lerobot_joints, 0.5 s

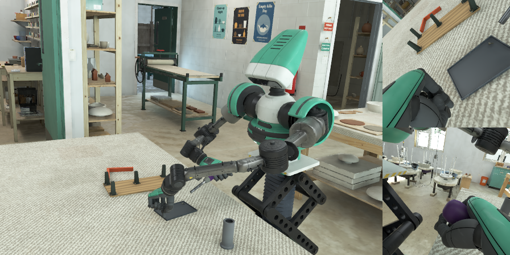R joints 30 41 -44 114 106 -76 -43, 271 -13 86, -53 30 -80, -3 93 37, 0, tips 35 63 103, 20 35 71, 5 36 68, -9 33 63, -22 32 60. L joints 82 22 -88 50 115 -59 -68, 614 67 36, 0 1 -100, -11 99 1, 0, tips 21 -44 81, 18 -48 124, 6 -43 74, -10 -40 66, -22 -39 60. Torso joints 226. Base. Camera 1137 1141 686, -49 -84 -25, -87 49 5
{"right_j1.pos": 29.6, "right_j2.pos": 40.8, "right_j3.pos": -43.9, "right_j4.pos": 113.6, "right_j5.pos": 106.4, "right_j6.pos": -75.9, "right_j7.pos": -42.5, "right_grip.pos": 0, "right_thumb_x.pos": 35.5, "right_thumb_y.pos": 62.8, "right_thumb_z.pos": 103.2, "right_index_x.pos": 19.6, "right_index_y.pos": 35.2, "right_index_z.pos": 71.4, "right_middle_x.pos": 5.4, "right_middle_y.pos": 36.2, "right_middle_z.pos": 68.1, "right_ring_x.pos": -9.2, "right_ring_y.pos": 32.7, "right_ring_z.pos": 62.7, "right_little_x.pos": -22.2, "right_little_y.pos": 31.6, "right_little_z.pos": 59.6, "left_j1.pos": 82.3, "left_j2.pos": 21.8, "left_j3.pos": -87.6, "left_j4.pos": 50.2, "left_j5.pos": 115.5, "left_j6.pos": -59.1, "left_j7.pos": -67.7, "left_grip.pos": 0, "left_thumb_x.pos": 20.6, "left_thumb_y.pos": -43.9, "left_thumb_z.pos": 80.5, "left_index_x.pos": 17.7, "left_index_y.pos": -47.5, "left_index_z.pos": 124.5, "left_middle_x.pos": 5.7, "left_middle_y.pos": -43.5, "left_middle_z.pos": 73.9, "left_ring_x.pos": -9.6, "left_ring_y.pos": -39.9, "left_ring_z.pos": 66.0, "left_little_x.pos": -22.2, "left_little_y.pos": -39.2, "left_little_z.pos": 59.8, "t1.pos": 226.3, "forward.pos": 0.0, "left.pos": 0.0, "turn_left.pos": 0.0}

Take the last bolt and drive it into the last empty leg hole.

{"right_j1.pos": 27.4, "right_j2.pos": 39.1, "right_j3.pos": -45.9, "right_j4.pos": 108.4, "right_j5.pos": 103.6, "right_j6.pos": -74.9, "right_j7.pos": -48.6, "right_grip.pos": 0, "right_thumb_x.pos": 34.2, "right_thumb_y.pos": 64.9, "right_thumb_z.pos": 102.2, "right_index_x.pos": 21.5, "right_index_y.pos": 45.4, "right_index_z.pos": 54.5, "right_middle_x.pos": 6.6, "right_middle_y.pos": 45.4, "right_middle_z.pos": 56.3, "right_ring_x.pos": -10.6, "right_ring_y.pos": 44.6, "right_ring_z.pos": 55.5, "right_little_x.pos": -22.0, "right_little_y.pos": 39.8, "right_little_z.pos": 49.6, "left_j1.pos": 82.3, "left_j2.pos": 21.9, "left_j3.pos": -87.6, "left_j4.pos": 50.3, "left_j5.pos": 115.5, "left_j6.pos": -59.1, "left_j7.pos": -67.6, "left_grip.pos": 0, "left_thumb_x.pos": 20.6, "left_thumb_y.pos": -44.0, "left_thumb_z.pos": 80.6, "left_index_x.pos": 17.7, "left_index_y.pos": -47.5, "left_index_z.pos": 124.7, "left_middle_x.pos": 5.7, "left_middle_y.pos": -43.5, "left_middle_z.pos": 74.0, "left_ring_x.pos": -9.6, "left_ring_y.pos": -39.9, "left_ring_z.pos": 66.1, "left_little_x.pos": -22.2, "left_little_y.pos": -39.2, "left_little_z.pos": 59.8, "t1.pos": 226.4, "forward.pos": 0.0, "left.pos": 0.0, "turn_left.pos": 0.0}
